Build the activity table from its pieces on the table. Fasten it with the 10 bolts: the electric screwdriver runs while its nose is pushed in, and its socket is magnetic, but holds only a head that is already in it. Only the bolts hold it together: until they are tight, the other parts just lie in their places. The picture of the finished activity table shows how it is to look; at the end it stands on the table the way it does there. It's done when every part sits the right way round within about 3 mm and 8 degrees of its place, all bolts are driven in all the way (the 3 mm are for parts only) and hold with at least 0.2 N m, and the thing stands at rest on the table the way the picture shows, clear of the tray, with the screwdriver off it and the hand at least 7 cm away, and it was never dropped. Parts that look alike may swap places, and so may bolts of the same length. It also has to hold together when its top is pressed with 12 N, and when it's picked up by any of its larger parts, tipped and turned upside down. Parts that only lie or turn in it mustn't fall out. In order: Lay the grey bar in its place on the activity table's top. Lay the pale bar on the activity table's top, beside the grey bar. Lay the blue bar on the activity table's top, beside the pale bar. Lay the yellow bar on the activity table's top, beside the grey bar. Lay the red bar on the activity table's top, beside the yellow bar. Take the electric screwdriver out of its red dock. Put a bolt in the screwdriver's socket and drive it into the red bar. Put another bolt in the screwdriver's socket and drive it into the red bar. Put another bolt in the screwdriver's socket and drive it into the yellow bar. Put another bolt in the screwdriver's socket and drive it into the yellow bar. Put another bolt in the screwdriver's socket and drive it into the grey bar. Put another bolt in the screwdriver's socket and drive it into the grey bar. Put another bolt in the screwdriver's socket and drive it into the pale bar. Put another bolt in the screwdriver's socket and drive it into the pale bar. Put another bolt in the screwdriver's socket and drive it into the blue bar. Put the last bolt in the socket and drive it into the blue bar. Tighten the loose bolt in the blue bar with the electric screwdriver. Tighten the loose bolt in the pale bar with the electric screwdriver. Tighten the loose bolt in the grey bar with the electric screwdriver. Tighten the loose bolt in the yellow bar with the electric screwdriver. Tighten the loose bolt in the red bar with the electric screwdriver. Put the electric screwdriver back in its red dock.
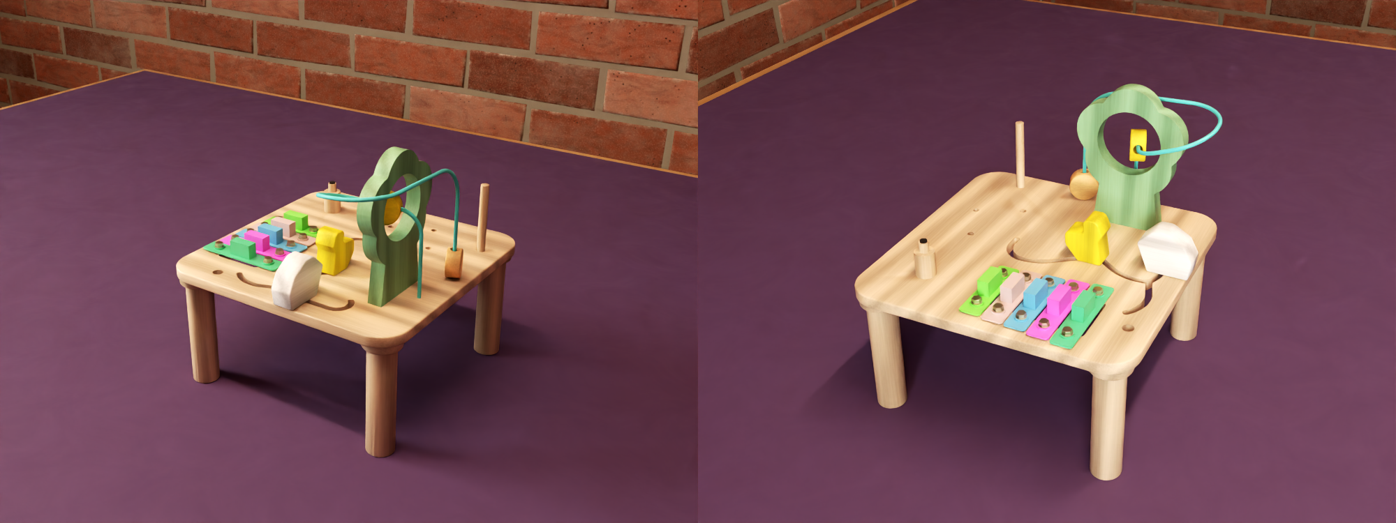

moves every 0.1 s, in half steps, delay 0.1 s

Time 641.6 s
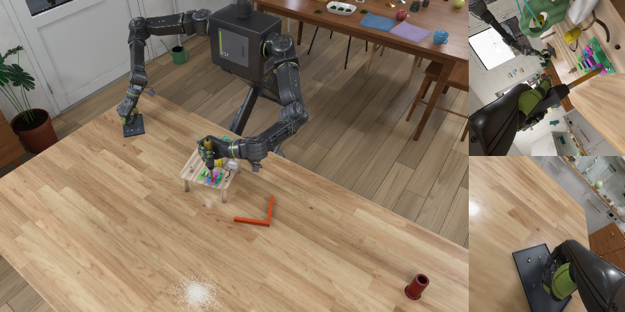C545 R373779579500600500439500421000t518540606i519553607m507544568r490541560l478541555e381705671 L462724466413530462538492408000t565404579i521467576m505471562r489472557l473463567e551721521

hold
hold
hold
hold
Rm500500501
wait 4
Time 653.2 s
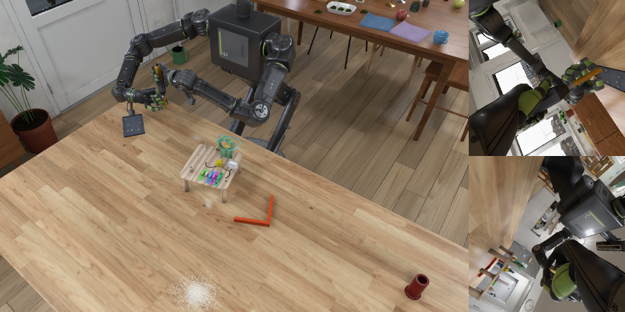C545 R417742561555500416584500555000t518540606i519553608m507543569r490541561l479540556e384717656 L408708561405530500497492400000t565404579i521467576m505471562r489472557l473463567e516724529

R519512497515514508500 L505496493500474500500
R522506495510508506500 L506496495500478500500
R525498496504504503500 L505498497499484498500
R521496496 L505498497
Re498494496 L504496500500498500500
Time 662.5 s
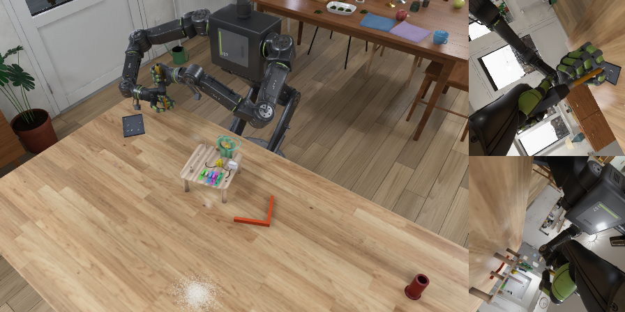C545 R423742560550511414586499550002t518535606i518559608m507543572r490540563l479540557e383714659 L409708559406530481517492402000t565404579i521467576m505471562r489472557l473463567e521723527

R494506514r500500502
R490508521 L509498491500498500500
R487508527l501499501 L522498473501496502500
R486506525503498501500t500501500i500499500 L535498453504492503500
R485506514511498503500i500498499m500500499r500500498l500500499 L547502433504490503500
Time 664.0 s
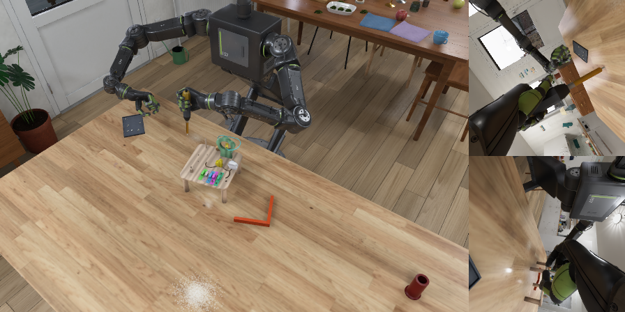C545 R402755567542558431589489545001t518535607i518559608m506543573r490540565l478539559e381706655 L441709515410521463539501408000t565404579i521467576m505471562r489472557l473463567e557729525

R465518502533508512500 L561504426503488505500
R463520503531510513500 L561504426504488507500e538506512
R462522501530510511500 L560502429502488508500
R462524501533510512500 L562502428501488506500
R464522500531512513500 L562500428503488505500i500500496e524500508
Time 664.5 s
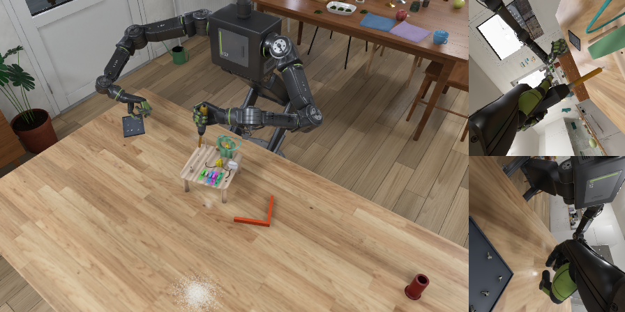C545 R391762568531580449593487534001t518535607i518559608m506543574r490540566l478539559e382703646 L457710494413516453548507413000t565404579i521467576m505471562r489472557l473463567e568731529

R466522499531512513500 L565500424503488505500
R466522499531512513500 L558508432501488506500
R468522498530514514500 L548524444501488506500
R467522501530516514500 L535536462503490505500e510516515
R466522504529516512500 L519538484502492504500
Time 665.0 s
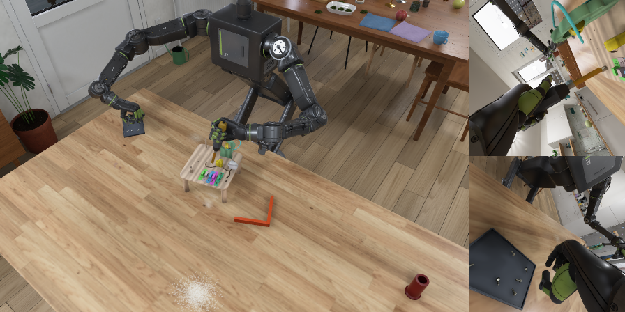C545 R381769568516595473597490520001t518535607i518559608m506543574r490540566l478539559e386702633 L473713475417512445556511418000t565404579i521468576m505471562r489472557l473463567e573733532

R468524503527516513500 L510528497501494502500
R474528502524514512500 L504512503
R484526499522512511500
R493522499518510509500 L499496503
R500514500510508506500
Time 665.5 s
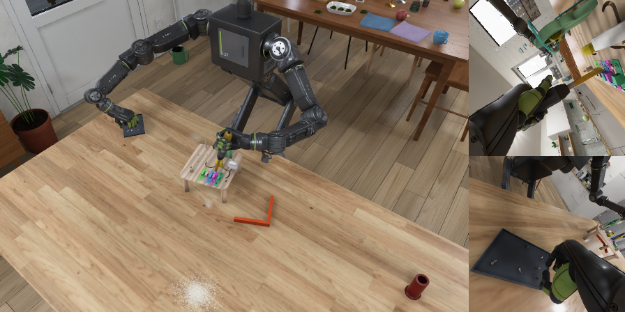C545 R373776569503600495600497504001t518535607i518559608m506543574r490540566l478539559e394708619 L476720472419510442559513421000t565404579i521468576m505471562r489472557l473463567e574736535

hold
R500498504501500502500
hold
hold
hold
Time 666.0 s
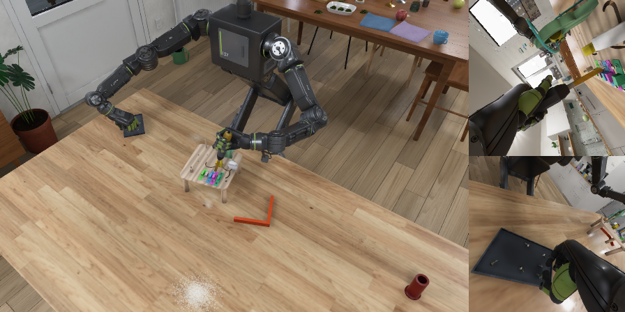C545 R373779569500600501600500501001t518535607i518559608m506543574r490540566l478539559e398711614 L476720472419510442559513421000t565404579i521468576m505471562r489472557l473463567e574736535

hold
hold
hold
hold
hold
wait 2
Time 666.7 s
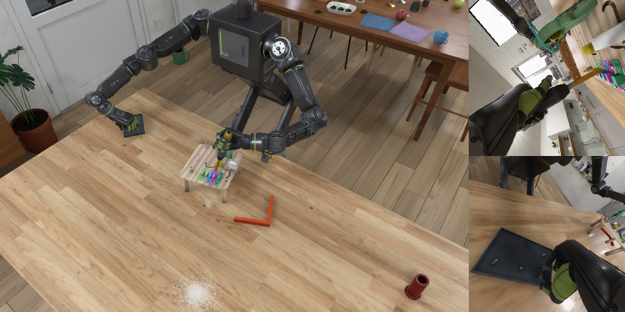C545 R372779569500600501600500501001t518535607i518559608m506543574r490540566l478539559e398711614 L476720472419510442559513421000t565404579i521468576m505471562r489472557l473463567e574736535

hold
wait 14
L502500504501500497500
L504502503
L504502503501500497500
hold
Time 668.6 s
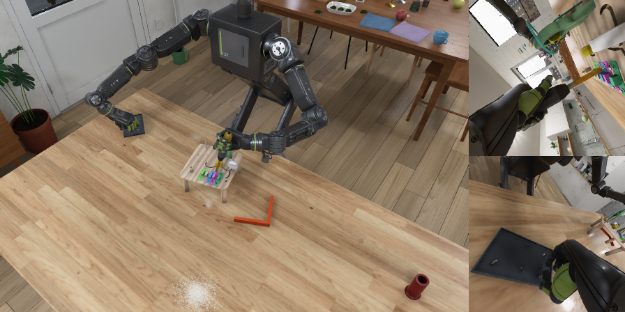C545 R372779569500600501600500501001t518535607i518559608m506543574r490540566l478539559e398711614 L476720472420511442559513421000t565404579i521468576m505471562r489472557l473463567e574736535

L501498502
L501498502
hold
L504498503
hold
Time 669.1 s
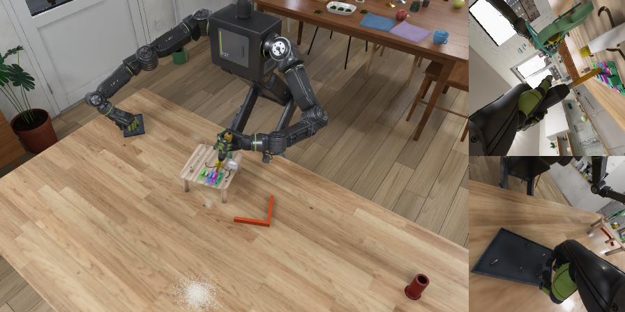C545 R372779569500600501600500501001t518535607i518559608m506543574r490540566l478539559e398711614 L476721472420511442559513421000t565404579i521468576m505471562r489472557l473463567e575736535

hold
hold
L501498502
hold
L501498502
L503498501
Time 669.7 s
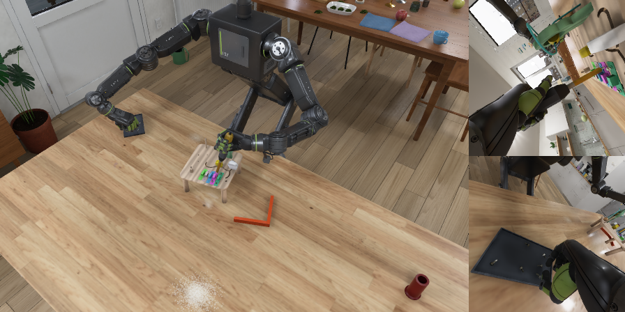C545 R373779569500600501600500501001t518535607i518559608m506543574r490540566l478539559e398711614 L477721472420512442559513421000t565404579i521468576m505471562r489472557l473463567e575736535

L498496501498500496500
L487496505497500486500
L475494508496500479500
L471494510494500476500
L470496511494500474500
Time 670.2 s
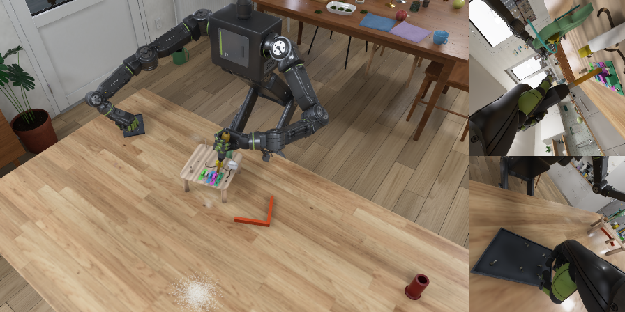C545 R373779569500600501600500501001t518535607i518559608m506543574r490540566l478539559e398711614 L474721472421517441560507420000t565404579i521468576m505471562r489472557l473463567e574733532

L470496511496500475500
L476498510498500479500
L486498507498500487500
hold
hold
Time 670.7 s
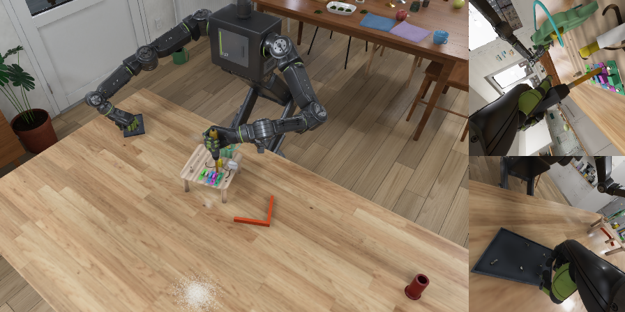C545 R372779568500600501600500501001t518535607i518559608m506543574r490540566l478539559e398711614 L468722473426530440560492421000t565404579i521468576m505471562r489472557l473463567e571726527

hold
hold
hold
hold
hold
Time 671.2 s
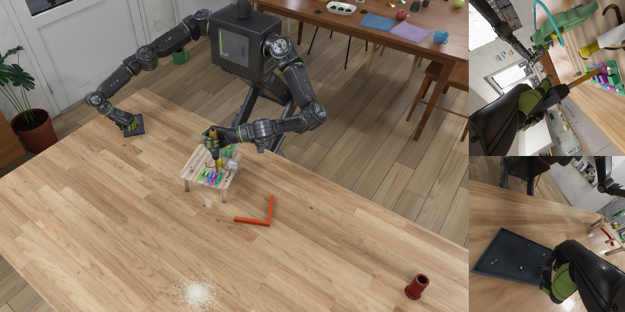C545 R372779568500600501600500501001t518535607i518559608m506543574r490540566l478539559e398711614 L468722474425530440560492421000t565404579i521468576m505471562r489472557l473463567e571726527

hold
hold
hold
hold
hold
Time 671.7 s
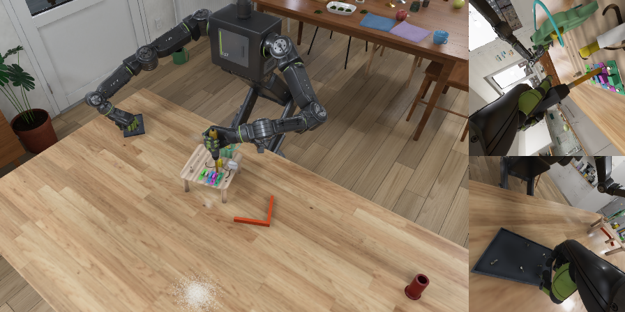C545 R372779569500600501600500501001t518535607i518559608m506543574r490540566l478539559e398711614 L468722474425530440560492421000t565404579i521468576m505471562r489472557l473463567e571726527

hold
hold
hold
hold
hold
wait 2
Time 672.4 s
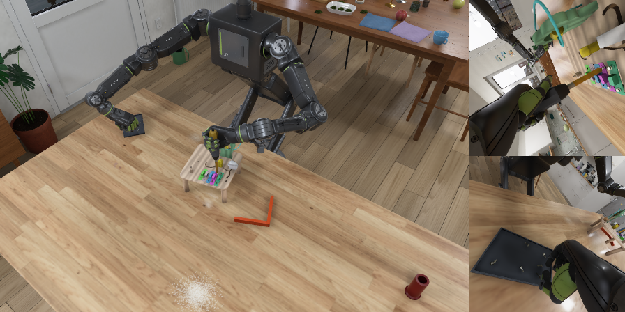C545 R372779568500600501600500501001t518535607i518559608m506543574r490540566l478539559e398711614 L468722474425530440560492421000t565404579i521468576m505471562r489472557l473463567e571726527

hold
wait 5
L502494504500500500500
L504492503501500502500
L508488503501500506500
L516488501503500514500e511508508
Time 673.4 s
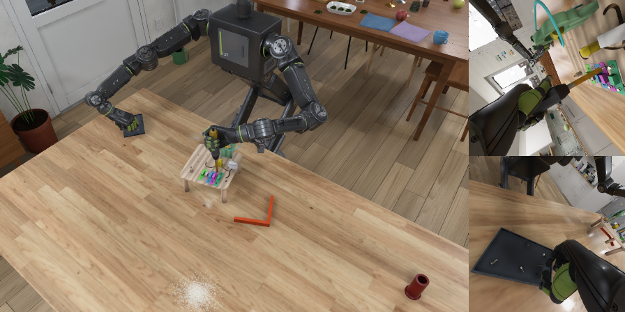C545 R372779568500600501600500501001t518535607i518559608m506543574r490540566l478539559e398711614 L468722474425529441560492421000t565404579i521468576m505471562r489472557l473463567e571726528

L523490497504500521500
L529494494506500524500
L528496497506500526500
L522498500505500522500i500500496
L516500501501500515500
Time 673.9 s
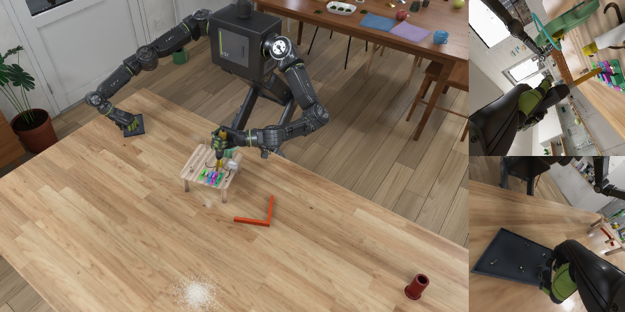C545 R373779568500600501600500501001t518535607i518559608m506543574r490540566l478539559e398711614 L474720472421517442560507420000t565404579i521468576m505471562r489472557l473463567e574732532

L508498503502500508500
hold
hold
L499496503
hold
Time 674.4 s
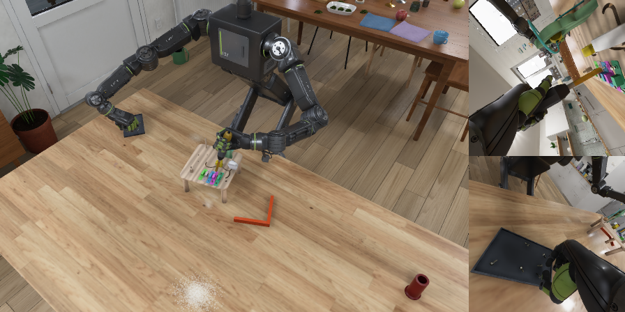C545 R372779569500600501600500501001t518535607i518559608m506543574r490540566l478539559e398711614 L476720472420511442559513421000t565404579i521468575m505471562r489472557l473463567e575736534

hold
hold
hold
hold
hold
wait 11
